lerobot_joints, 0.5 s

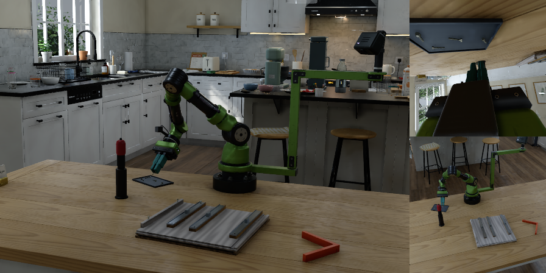R joints 48 48 -67 138 52 112 -20, 75 -301 824, 72 -18 -67, 23 97 -1, 6. Camera 1947 514 1327, -93 -31 -18, -31 95 2
{"j1.pos": 48.3, "j2.pos": 48.1, "j3.pos": -67.1, "j4.pos": 137.5, "j5.pos": 51.9, "j6.pos": 112.3, "j7.pos": -20.4, "grip.pos": 6}

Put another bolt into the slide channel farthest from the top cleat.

{"j1.pos": 27.4, "j2.pos": 40.6, "j3.pos": -74.9, "j4.pos": 133.8, "j5.pos": 35.6, "j6.pos": 105.5, "j7.pos": -18.0, "grip.pos": 0}
